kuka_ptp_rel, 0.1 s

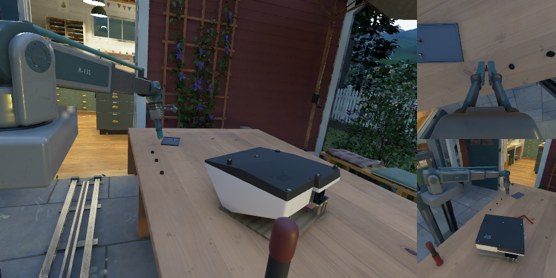R joints -60 82 133 135 -12 -79 -102, 460 608 832, 20 -5 -98, -28 -96 0, 6. Torso joints 668. Base. Camera 261 -583 1163, 35 90 -26, 94 -33 10

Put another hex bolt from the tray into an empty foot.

PTP_REL {A1 1.30, A2 -0.03, A3 -3.6, A4 -3.7, A5 3.60, A6 -0.58, A7 0.20}
GRIP(0.3)
